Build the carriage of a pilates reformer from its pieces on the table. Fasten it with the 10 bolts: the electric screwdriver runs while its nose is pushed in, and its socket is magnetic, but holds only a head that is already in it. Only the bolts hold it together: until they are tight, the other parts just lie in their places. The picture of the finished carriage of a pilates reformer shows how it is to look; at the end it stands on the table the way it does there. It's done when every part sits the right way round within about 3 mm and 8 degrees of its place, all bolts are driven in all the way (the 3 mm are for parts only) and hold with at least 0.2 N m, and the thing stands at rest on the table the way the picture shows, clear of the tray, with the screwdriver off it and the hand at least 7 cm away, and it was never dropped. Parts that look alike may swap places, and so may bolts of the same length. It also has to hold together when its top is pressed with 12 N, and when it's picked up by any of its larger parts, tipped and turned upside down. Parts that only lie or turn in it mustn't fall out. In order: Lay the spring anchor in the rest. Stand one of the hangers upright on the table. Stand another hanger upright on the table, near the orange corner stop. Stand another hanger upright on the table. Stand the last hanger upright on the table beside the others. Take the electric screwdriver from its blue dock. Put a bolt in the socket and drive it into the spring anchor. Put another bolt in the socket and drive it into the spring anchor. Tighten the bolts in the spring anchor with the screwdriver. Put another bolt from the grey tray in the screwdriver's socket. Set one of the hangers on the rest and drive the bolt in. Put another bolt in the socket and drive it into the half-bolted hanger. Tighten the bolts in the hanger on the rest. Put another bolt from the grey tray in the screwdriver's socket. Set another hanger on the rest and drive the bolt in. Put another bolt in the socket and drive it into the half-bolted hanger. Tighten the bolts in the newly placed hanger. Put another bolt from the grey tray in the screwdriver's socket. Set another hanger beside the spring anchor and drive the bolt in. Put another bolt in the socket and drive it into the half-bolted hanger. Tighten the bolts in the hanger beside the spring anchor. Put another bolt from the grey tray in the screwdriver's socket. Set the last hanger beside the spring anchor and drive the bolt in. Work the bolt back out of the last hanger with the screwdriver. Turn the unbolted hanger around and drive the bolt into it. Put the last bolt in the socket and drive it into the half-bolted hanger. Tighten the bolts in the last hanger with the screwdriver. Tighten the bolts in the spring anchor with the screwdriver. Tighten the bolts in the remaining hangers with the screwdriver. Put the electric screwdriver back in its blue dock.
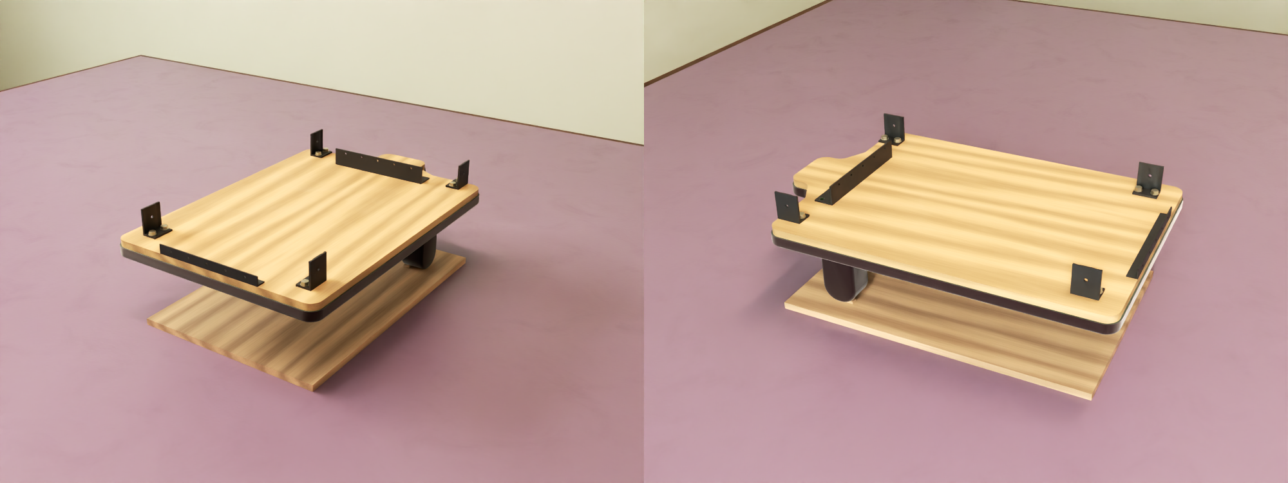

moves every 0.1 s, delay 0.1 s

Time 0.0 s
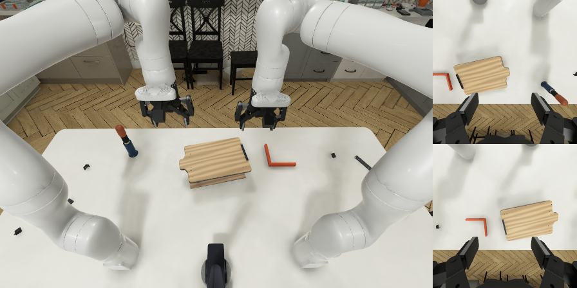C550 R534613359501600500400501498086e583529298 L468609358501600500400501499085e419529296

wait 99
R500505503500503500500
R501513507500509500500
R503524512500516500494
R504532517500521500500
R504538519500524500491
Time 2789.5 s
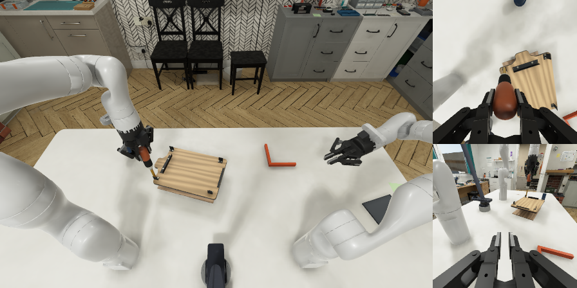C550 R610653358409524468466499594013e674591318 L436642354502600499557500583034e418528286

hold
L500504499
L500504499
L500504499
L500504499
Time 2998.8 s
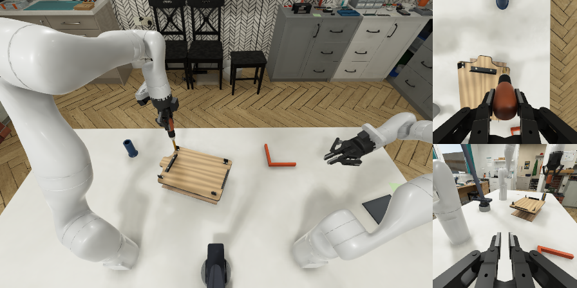C550 R610653358409524468466499594013e674591318 L454642391501600500518499598034e436536319

hold
L500503500
L500500500
L499498500
L499498500
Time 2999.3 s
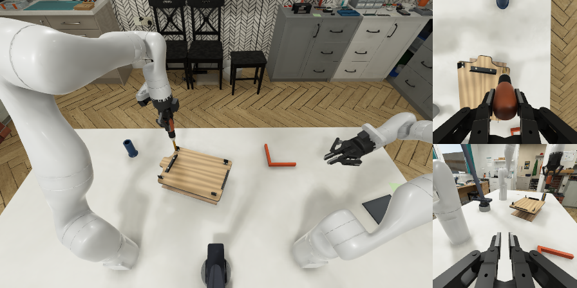C550 R610653358409524468466499594013e674591318 L454643391501600500518499598034e436536320

L500497500
hold
hold
hold
hold
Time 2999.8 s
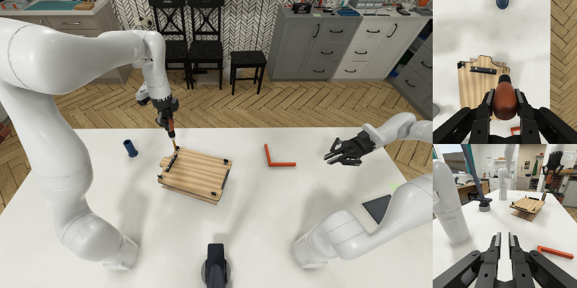C550 R610653358409524468466499594013e674591318 L454642391501600500518499598034e436535319

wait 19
L500500500500499500500
L500500500500497500500
L500499500500495500500
L501498500500495500500
L501497500
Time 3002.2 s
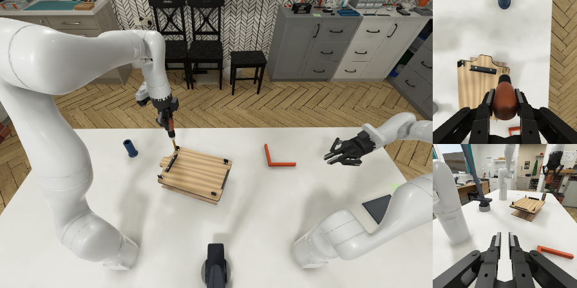C550 R610653358409524468466499594013e674591318 L454642391501600500514499599034e436536319

L500496500500502500500
L500494500
L500494500500499500500
L500497500500497500500
hold
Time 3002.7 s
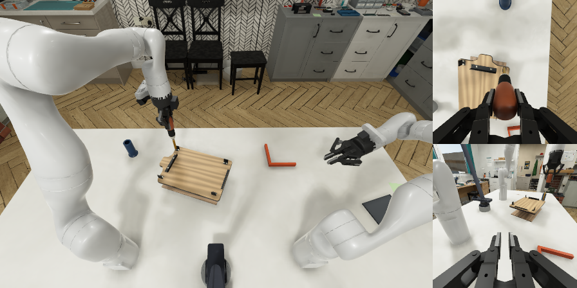C550 R610653358409524468466499594013e674591318 L454641391501600501513499599034e436535319

hold
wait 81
L500497499
L500489499
L500479499
L503473499
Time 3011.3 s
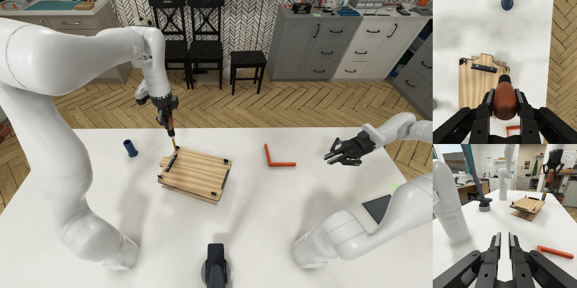C550 R610653358409524468466499594013e674591318 L454640391501600500511500599034e436535318

L511475497500502500500
L527483491500505500500
L541491486500507500500
L549497484500509500500
L551499485500510500500
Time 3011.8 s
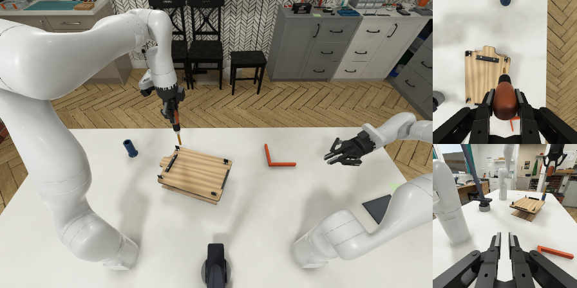C550 R610653358409524468466499594013e674591318 L464629387502600501517499598034e437534315

L552501483500510500500
L552500482500509500500
L552499480500509500500
L553501479500509500500
L551502480500509499500
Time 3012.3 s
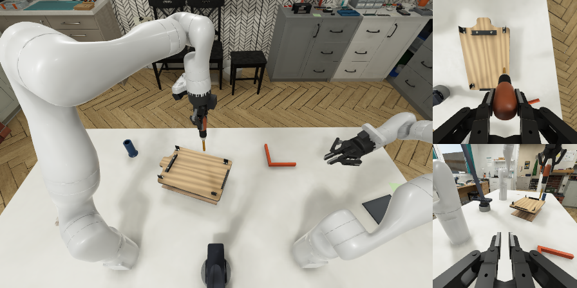C550 R610653358409524468466499594013e674591318 L489629379501600500532499595034e446536315

L543507484500508500500
L526512491500505500500
L511515497
L501510501
hold
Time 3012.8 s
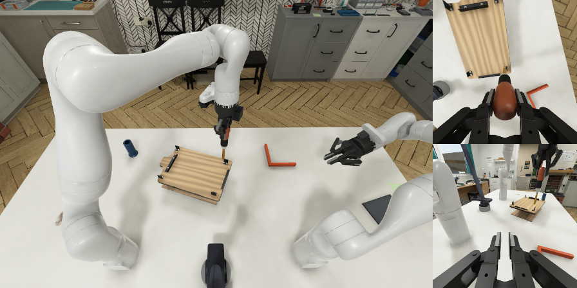C550 R610653358409524468466499594013e674591318 L509633371500600500545499589034e455540317

hold
hold
hold
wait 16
L500502500
L501507500
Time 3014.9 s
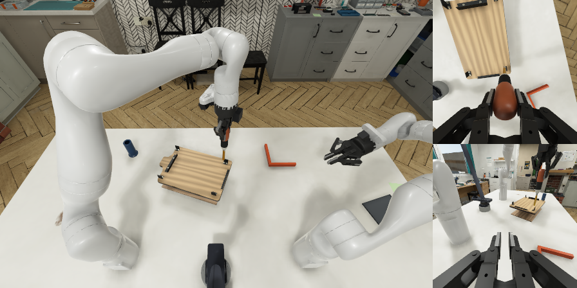C550 R610653358409524468466499594013e674591318 L509635372501600500544499590034e454540317

L501511501
L501512501
L501509502
L500507501
L500504500
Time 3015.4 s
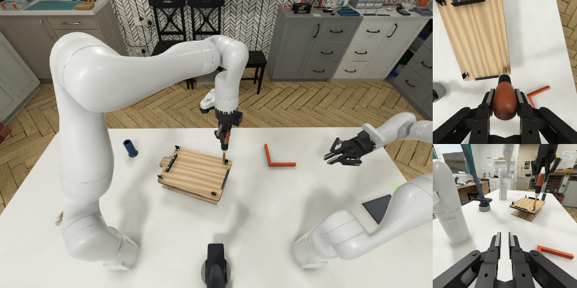C550 R610653358409524468466499594013e674591318 L510640372501600500544499590034e456541318

L501503500
hold
L500500501
hold
L499500501
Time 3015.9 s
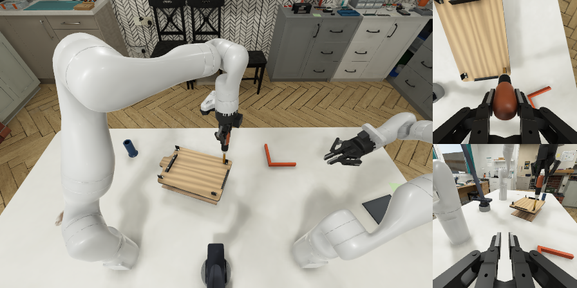C550 R610653358409524468466499594013e674591318 L510642372501600500545499590034e456541318

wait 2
L500500500
hold
L500502500
L500507500
L500509500
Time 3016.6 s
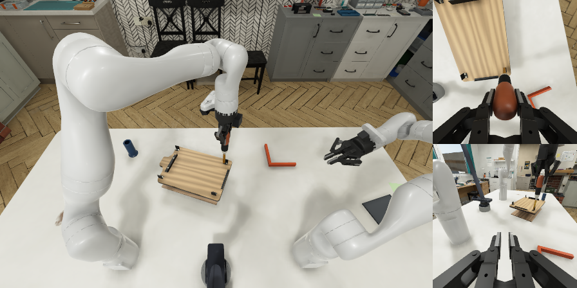C550 R610653358409524468466499594013e674591318 L510642372501600500544499590034e456541318

L500508500
L500505500
L500502500
L500500500
L500499500
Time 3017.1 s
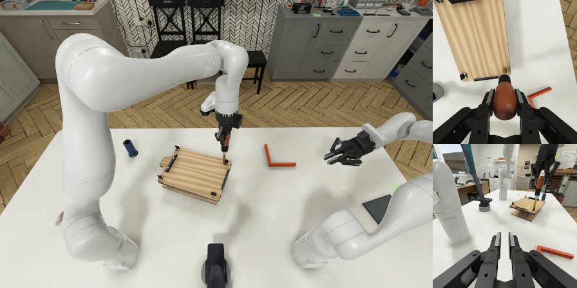C550 R610653358409524468466499594013e674591318 L510643372501600500544500590034e457541319

L500499500
hold
hold
hold
hold
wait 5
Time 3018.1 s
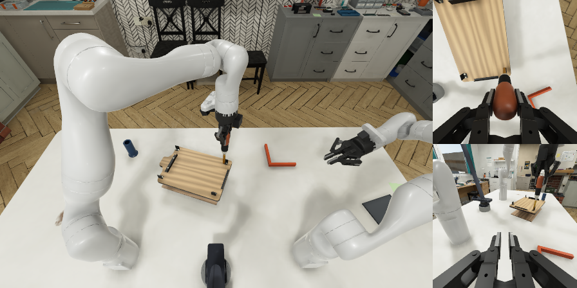C550 R610653358409524468466499594013e674591318 L510642372501600500544500590034e456541318

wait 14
L500501500
L500505500
L500509500
hold
hold
L500501500
L500497500
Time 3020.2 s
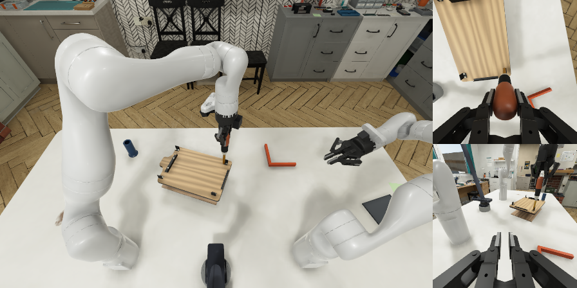C550 R610653358409524468466499594013e674591318 L510644372501600500543499590034e456541318

L500497500
L500497501
L500497501
hold
hold
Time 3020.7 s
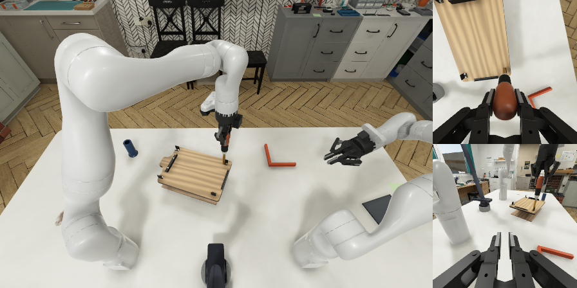C550 R610653358409524468466499594013e674591318 L510643372501600500544500590034e456541319

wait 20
L500500500
L500504500
L500508500
L500509500
L500506500
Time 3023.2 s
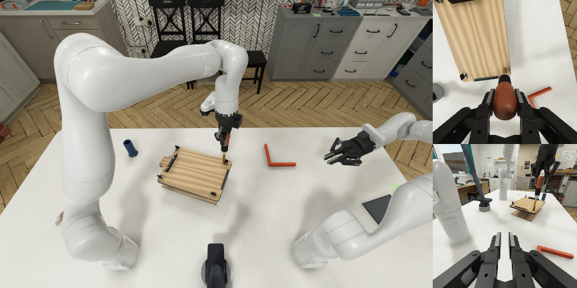C550 R610653358409524468466499594013e674591318 L510643372501600500544500590034e456541319

L500502500
L500498500
L500498500
L500497500
L501497500
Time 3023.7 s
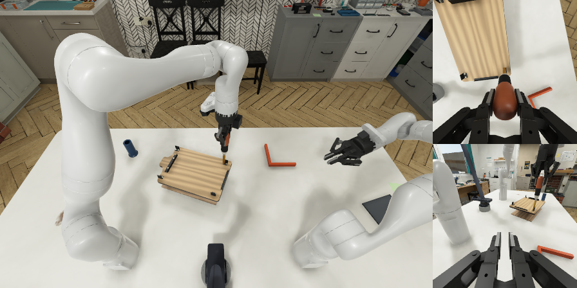C550 R610653358409524468466499594013e674591318 L510643372501600500544500590034e456541318

hold
hold
hold
hold
hold
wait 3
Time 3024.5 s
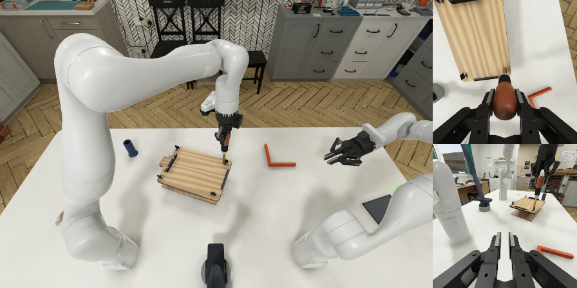C550 R610653358409524468466499594013e674591318 L510642372501600500544500590034e456541318

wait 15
L500500500500499499500
L500500500500497499500
L500499500501495499500
L500498499501495499500
L500497500500498499500
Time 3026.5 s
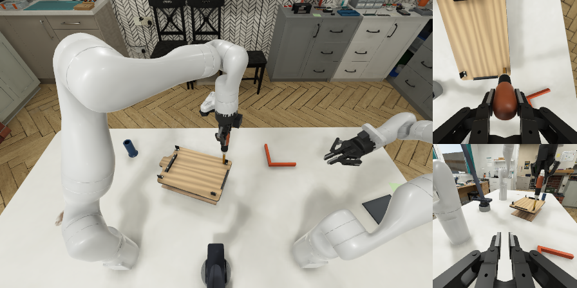C550 R610653358409524468466499594013e674591318 L510642372501600500541499591034e456541318

L499496501500502499500
L499495500
L500495500500498500500
hold
L500499500500498500500
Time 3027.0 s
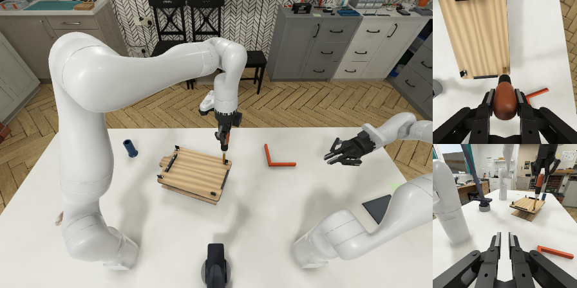C550 R610653358409524468466499594013e674591318 L510641372502600500539499592034e455540317

hold
L500499500500500500500
hold
hold
L500499500
hold
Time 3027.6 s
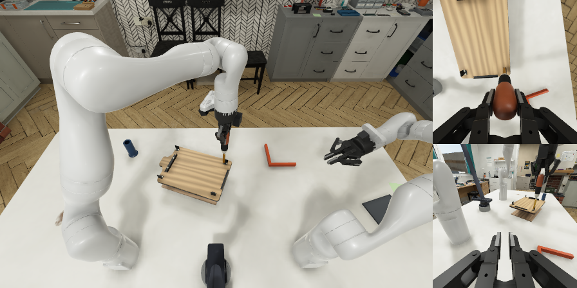C550 R610653358409524468466499594013e674591318 L510641372501600500538499592034e456541317

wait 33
L502499499
L506499498
L509500497
L508501497
L505502498
L502502499
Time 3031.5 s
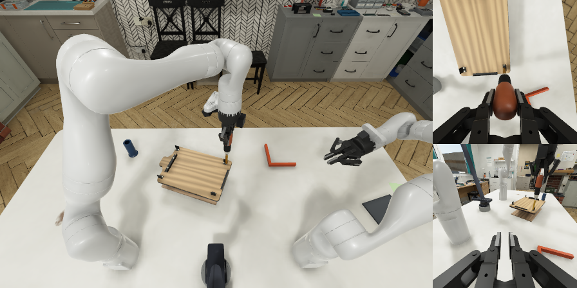C550 R610653358409524468466499594013e674591318 L513641371501600500538499592034e457541318

hold
hold
L499501501
hold
hold
L499501499
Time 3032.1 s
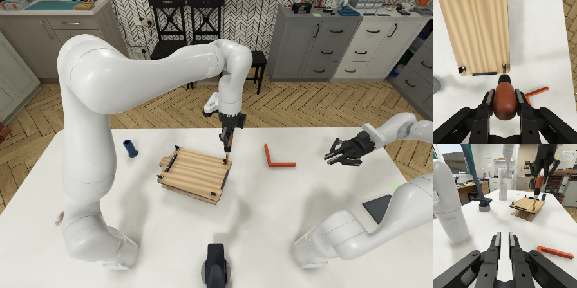C550 R610653358409524468466499594013e674591318 L513642371502600500538499592034e458541318

hold
L500502499
L501503500
L500508500
L500510500
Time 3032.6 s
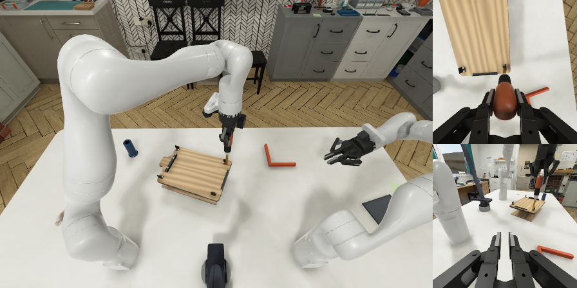C550 R610653358409524468466499594013e674591318 L513642371501600500538499592034e458541318

hold
L500505500
L500500500
L500498500
L500498500
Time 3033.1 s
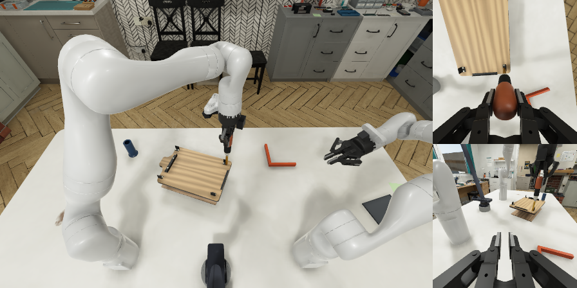C550 R610653358409524468466499594013e674591318 L513643371501600500538499592034e458541318

L500498500
hold
hold
L500499500
hold
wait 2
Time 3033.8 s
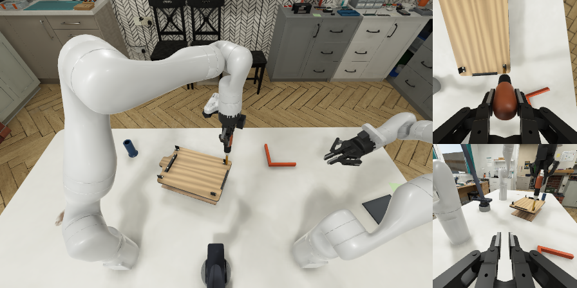C550 R610653358409524468466499594013e674591318 L513642371501600500538499592034e458541318

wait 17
L500502500
L500507500
L500509500
hold
L500503500
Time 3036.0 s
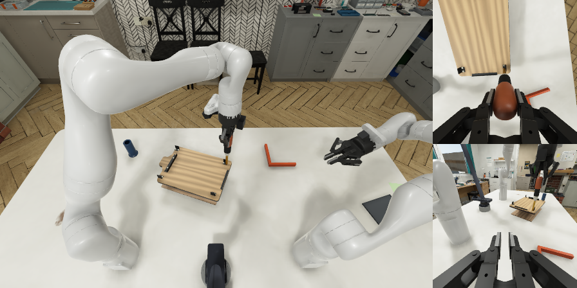C550 R610653358409524468466499594013e674591318 L513643371501600500537499593034e458542318

L500499500
L500497500
L500497500
hold
hold
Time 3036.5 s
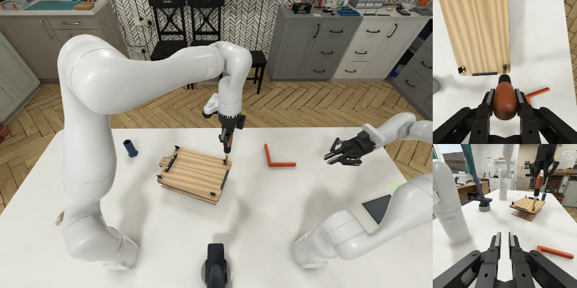C550 R610653358409524468466499594013e674591318 L513643371501600500538499593034e458541318

hold
hold
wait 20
L500499500500498500500
L500499500500496500500
L500498500500496500500
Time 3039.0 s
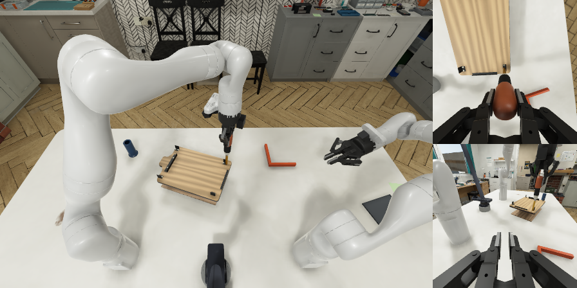C550 R610653358409524468466499594013e674591318 L513642371501600500536499593034e458541318

L500497500500496500500
L500496500500499500500
L500495501500503500500
L500495501500501500500
L500496501500497500500
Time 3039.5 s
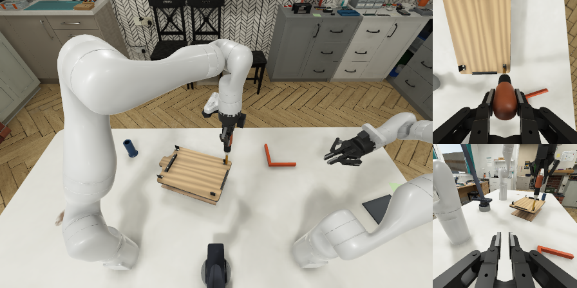C550 R610653358409524468466499594013e674591318 L513641371501600500535499594034e458541317

hold
hold
hold
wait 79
L500495500
L500488499
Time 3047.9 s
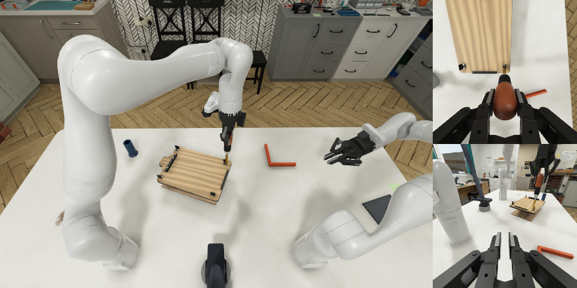C550 R610653358409524468466499594013e674591318 L513641371501600500532500595034e458541317

L500481499
L500477498
L498478491500502500500
L494481478500506500500
L490488465500509500500
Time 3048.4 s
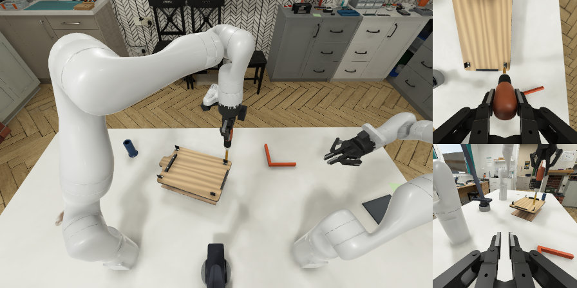C550 R610654358409524468466499594013e674591318 L512632369501600500533499594034e456540315

L485496457500512500500
L483500454500513500500
L483501453500513501500
L485502455500512501500
L486505459500511500500
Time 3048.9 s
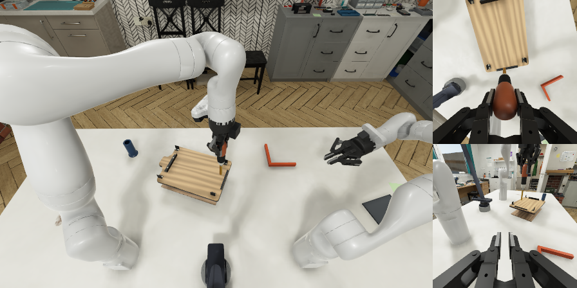C550 R610654358408524468466499594013e675591318 L506629350502600500550499587034e442532302

L489509471499509500500
L495512485
L498511497
L500506499
hold
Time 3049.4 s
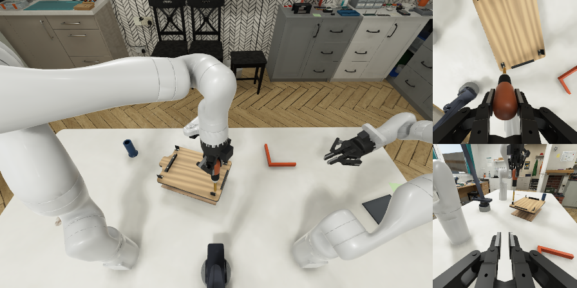C550 R610654358408524468466499594013e675591318 L500634335501600500562499578034e435530297

hold
hold
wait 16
L500500500
L500505500
L500510500
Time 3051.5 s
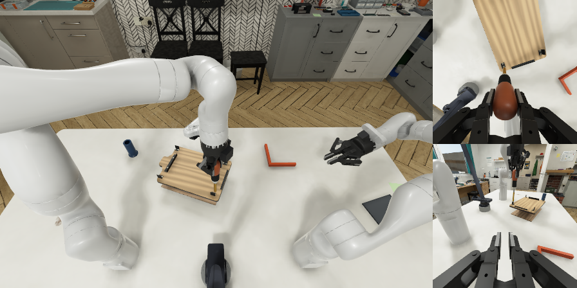C550 R610653358409524468466499594013e674591318 L500635335501600500562500578034e436530297

L499512500
L499510500
L499507500
L499505500
L500503500
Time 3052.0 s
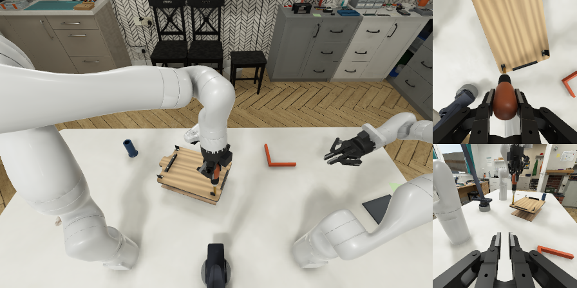C550 R610653358409524468466499594013e674591318 L500641335501600499562500578034e437531298

L500502500
hold
hold
L500500499
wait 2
L500500501
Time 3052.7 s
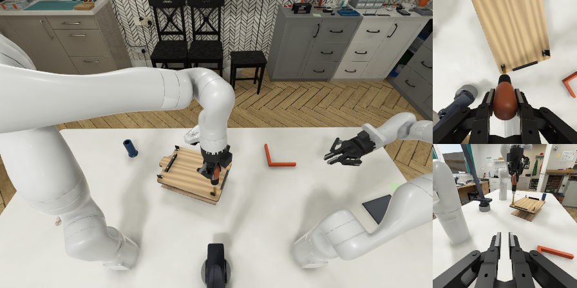C550 R610653358409524468466499594013e674591318 L500642335501600500562500579034e437531298

hold
L500501501
L500505500
L500509500
hold
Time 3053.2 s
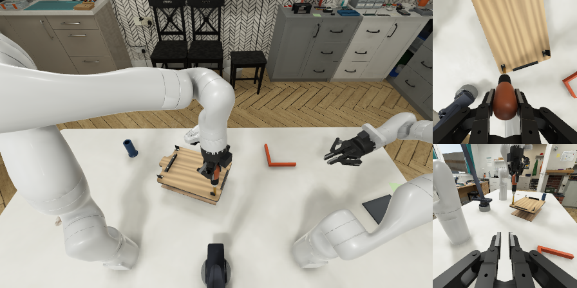C550 R610653358409524468466499594013e674591318 L500642335501600499562500579034e438531298

hold
L500501500
L500498499501501500500
L500498499
L500497499
